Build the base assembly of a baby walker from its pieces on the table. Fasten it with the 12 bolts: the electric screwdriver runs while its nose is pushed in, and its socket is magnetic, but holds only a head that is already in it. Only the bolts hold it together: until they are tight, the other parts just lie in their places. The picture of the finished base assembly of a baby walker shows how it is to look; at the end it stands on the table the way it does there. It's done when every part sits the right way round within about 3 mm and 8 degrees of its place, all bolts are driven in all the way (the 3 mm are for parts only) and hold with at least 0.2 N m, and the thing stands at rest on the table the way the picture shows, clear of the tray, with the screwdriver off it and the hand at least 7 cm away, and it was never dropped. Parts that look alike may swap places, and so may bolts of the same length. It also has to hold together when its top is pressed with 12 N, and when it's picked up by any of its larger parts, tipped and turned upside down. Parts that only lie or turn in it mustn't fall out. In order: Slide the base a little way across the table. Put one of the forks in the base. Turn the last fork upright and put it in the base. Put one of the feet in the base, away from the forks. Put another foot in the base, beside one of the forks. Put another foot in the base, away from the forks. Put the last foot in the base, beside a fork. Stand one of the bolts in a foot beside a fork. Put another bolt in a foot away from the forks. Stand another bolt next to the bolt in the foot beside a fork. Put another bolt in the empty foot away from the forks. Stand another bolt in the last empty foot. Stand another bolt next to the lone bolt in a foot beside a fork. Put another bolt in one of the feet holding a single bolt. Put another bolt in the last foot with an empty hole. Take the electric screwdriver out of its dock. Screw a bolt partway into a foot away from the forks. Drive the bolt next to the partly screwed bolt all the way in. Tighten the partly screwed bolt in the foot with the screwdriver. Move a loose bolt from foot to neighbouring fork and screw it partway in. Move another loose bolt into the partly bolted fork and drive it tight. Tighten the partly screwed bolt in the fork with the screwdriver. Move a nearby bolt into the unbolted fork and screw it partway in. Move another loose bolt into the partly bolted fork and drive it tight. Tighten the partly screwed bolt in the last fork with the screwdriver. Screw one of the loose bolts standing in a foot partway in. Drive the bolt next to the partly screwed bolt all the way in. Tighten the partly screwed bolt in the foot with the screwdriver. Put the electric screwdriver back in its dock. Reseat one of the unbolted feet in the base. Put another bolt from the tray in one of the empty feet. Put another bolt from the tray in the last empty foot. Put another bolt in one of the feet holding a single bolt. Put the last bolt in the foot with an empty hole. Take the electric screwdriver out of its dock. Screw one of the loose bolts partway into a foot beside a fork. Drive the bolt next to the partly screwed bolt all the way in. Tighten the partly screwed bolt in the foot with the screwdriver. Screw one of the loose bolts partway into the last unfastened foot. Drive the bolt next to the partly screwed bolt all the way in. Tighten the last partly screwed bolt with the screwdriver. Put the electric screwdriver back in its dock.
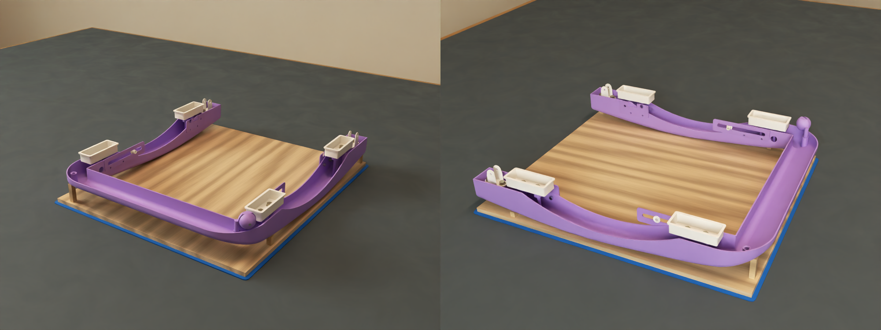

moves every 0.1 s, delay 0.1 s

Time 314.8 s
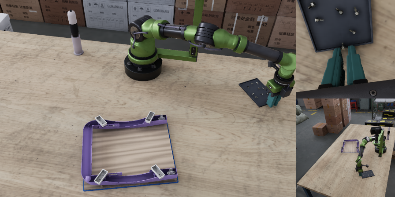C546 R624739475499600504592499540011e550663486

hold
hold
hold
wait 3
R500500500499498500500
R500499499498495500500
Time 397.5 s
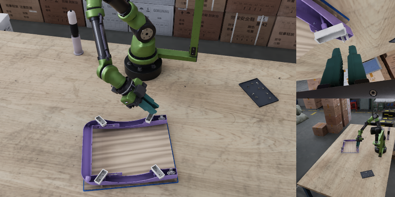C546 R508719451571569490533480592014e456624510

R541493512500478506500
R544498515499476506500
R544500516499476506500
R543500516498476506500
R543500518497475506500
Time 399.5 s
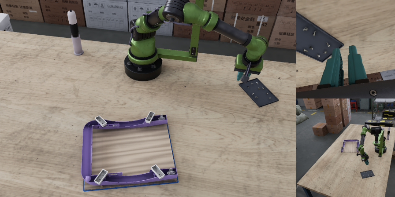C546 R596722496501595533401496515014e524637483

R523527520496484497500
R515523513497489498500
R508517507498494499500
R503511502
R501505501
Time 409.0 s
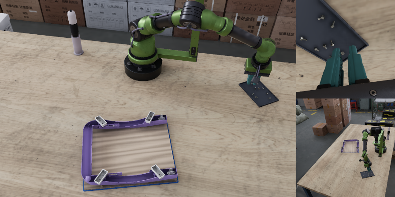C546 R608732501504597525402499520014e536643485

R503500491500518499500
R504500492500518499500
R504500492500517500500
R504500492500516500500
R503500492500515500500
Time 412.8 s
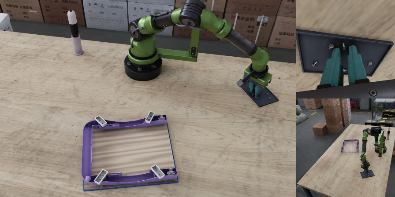C546 R612739493518597519430499572014e536642486

hold
hold
R500499500500500500497
hold
R501500500500500500497
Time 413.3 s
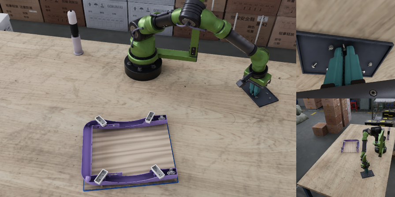C546 R612739493518597518431499572007e536642486

hold
R500500500
hold
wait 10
R500498500
R500495500500499500500
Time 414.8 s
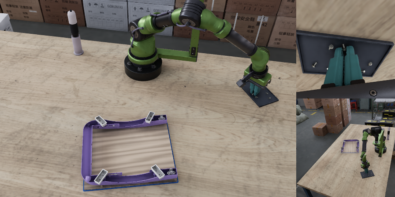C546 R612739493518597518431499572006e536642486

R500492501500498500500
R499490502500496500500
R497492504500493500500
R495496505500489500500
R494499508500485500500
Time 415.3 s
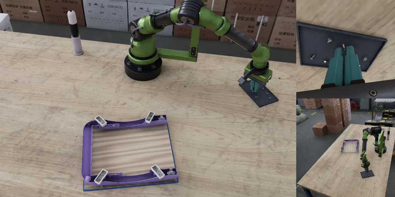C546 R611735494517597520425499566006e535640486

R495500509500483500500
R495500510500482501500
R495500509499482501500
R494500510499482500500
R494500510500482500500
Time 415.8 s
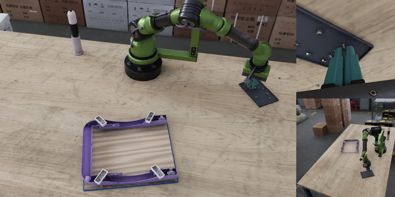C546 R608735499509597523408499539006e535642485

R494500509500483500500
R495500509500483500500
R495500510500482500500
R495500510500482500500
R494500509500482500500
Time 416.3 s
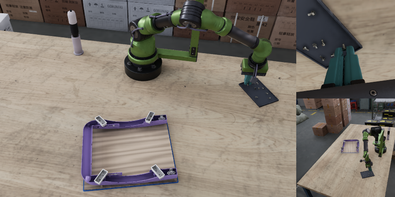C546 R605735504501597525400500506006e536643485

R494500509500482500500
R494500510499483500500
R494500509499484500500
R495501508500485500500
R497502506500488500500
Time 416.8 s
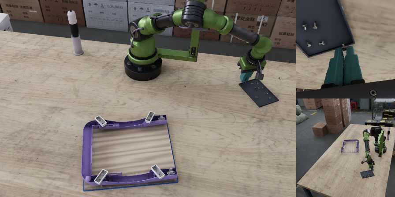C546 R602735509493597523403500474006e537643486

R498503504500492500500
R498504503500496500500
R499505502
hold
hold
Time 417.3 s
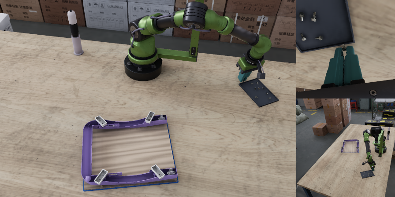C546 R601737511491597522407500464006e539644486

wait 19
R500501499
R500502499
R500503499
R500503499
hold
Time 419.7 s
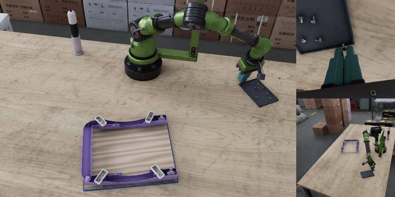C546 R601738511491597522407500464006e539645486

hold
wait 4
R500501500499500500500
R500501501498500499500
hold
hold
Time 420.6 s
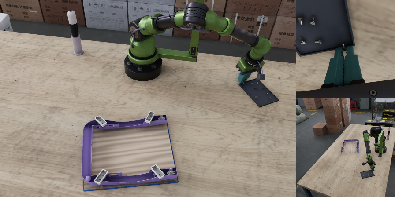C546 R601739511492597521407500464006e539644486

hold
hold
Re501498503
R500500500500500500505
hold
hold
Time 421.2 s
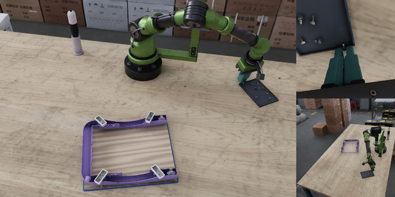C546 R601739511492598521407500464006e539644487

hold
hold
hold
hold
R500500500498500500500
R500500500496499499500
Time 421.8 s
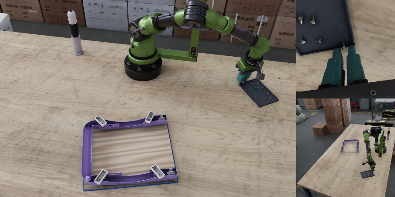C546 R601738511492598520407500464011e539644487

R500501500493499497500
R499501499489499495500
R499501500488498495500
R500500500489498495500
R500500500492499497500
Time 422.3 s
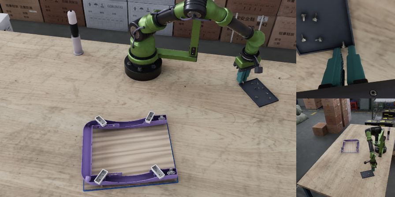C546 R601739511498600503408500461011e539638493

R500500500495499498500
hold
hold
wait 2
Re501497506
hold
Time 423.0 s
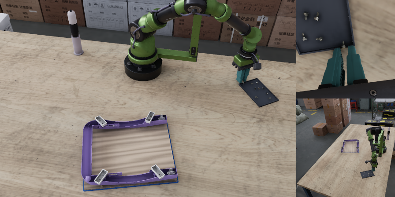C546 R601739511501600497408500460011e539636496

hold
hold
hold
hold
R500500500500500500497
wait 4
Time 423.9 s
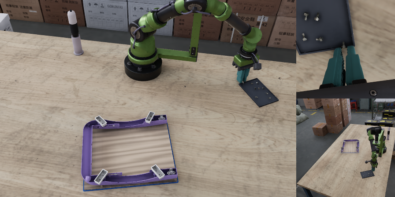C546 R601739511501600497408500460006e539635498

R500500500500500500497
hold
hold
hold
hold
R500500500500500500507
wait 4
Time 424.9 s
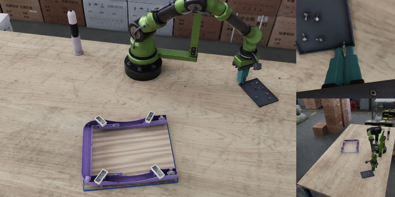C546 R601739511501600497408500460005e539635498

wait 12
R499498500
R499495500500501500500e497500495
R498488497500502500500
R496481493501503500500e487494494
R490473486502506501500
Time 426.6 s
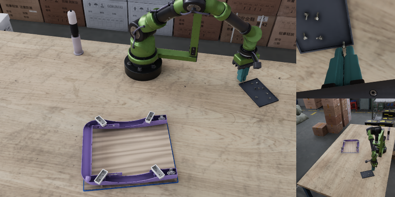C546 R600736510501600497408500462005e538634497

R485468478503509501500e473482499
R481467472504512500500
R477468467505514500500
R475472464506515500500
R474477463506516499500
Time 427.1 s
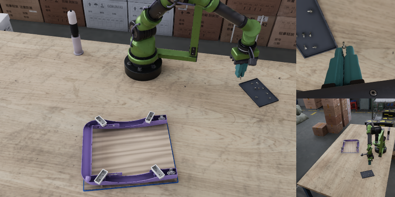C546 R591720498501600503402502480005e522625495

R473485464505516499500
R472493465505516499500
R472498465505516499500
R472500465505516498500
R472500466504516498500
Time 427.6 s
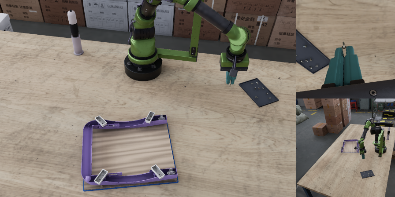C546 R577713478506599513401505510005e507621494

R471500465504516498500
R471500465504516498500
R471501466504516497500
R470501467504516497500
R469500466504516496500
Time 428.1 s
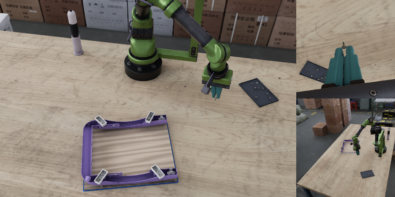C546 R561713460516597517409508540005e496622492

R469500467504516496500
R469501468503516496500
R469500468503516496500
R468500468503516496500
R467500469502517496500
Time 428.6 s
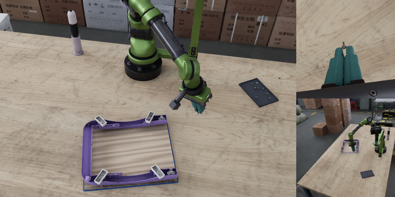C546 R544713442529594517426510566005e486624488

R467501470502517495500
R467501471502516495500
R467500471502516495500
R466500471501516495500
R465500471501517495500
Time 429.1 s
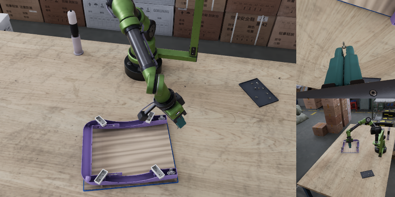C546 R526713426541590510451513586005e476629486

R465500472501517495500
R465500473500517495500
R464500473500516495500
R464501473500516495500
R463501474500517495500
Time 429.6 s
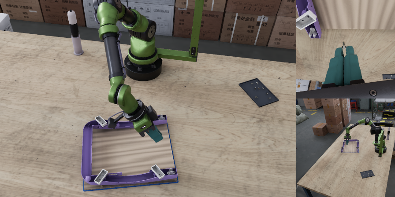C546 R507713411551586497481515597005e467634484

R464500474499517495500
R463500475498517495500
R463500475498517495500
R462500476498517495500
R462500477498517495500
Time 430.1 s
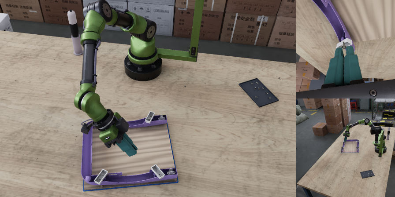C546 R486713397556580479514516598005e458641482

R463504478498516495500
R465509480498515496500
R471514484498513497500
R479517488498510498500
R487517493499506499500
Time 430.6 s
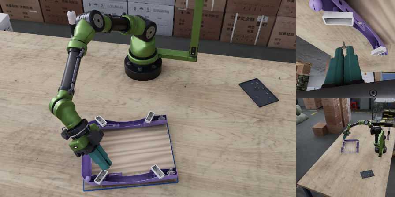C546 R467716386553575460542517589005e452649481

R493514497499503499500
R497509499
R500505500500500500500
hold
hold
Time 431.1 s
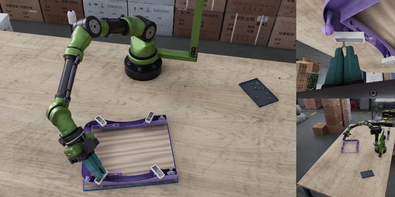C546 R463723384552573456548518586005e449653480

hold
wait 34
R501502500
R501505500499500500500
R501507500
R500506500499500500500
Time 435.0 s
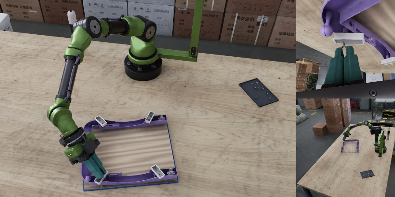C546 R464724384552573456548518586005e449653480

R500504500
R500502500
hold
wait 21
R500501500
R500502500
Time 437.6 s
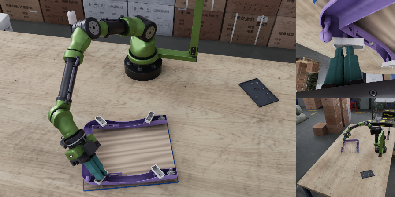C546 R464726384552573455548519586005e448654480

R500503500
hold
R500501500
hold
hold
hold
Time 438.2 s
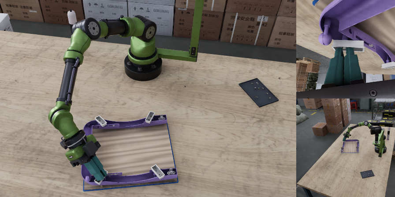C546 R464727384552573455548519586005e448655480

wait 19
R500499500500500499500
hold
hold
hold
hold
hold
R500500500500500500514
R500500500500500500504
hold
hold
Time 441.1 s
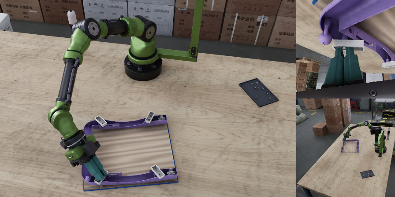C546 R464726384552572455548519586005e448655480

hold
R500500500500500500497
hold
hold
hold
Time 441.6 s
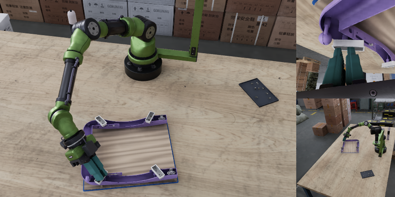C546 R464726384552572455548519586009e448655480

hold
R500500500500500500497
hold
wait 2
R500500500500500500497
hold
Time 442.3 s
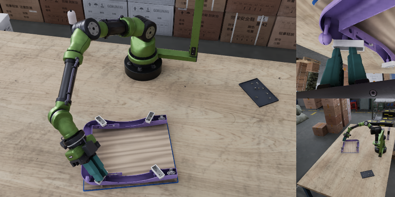C546 R464726384552572455548519586013e448655480

hold
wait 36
R500498500
R500495500500500500504
R504487503
R509480506501499500500
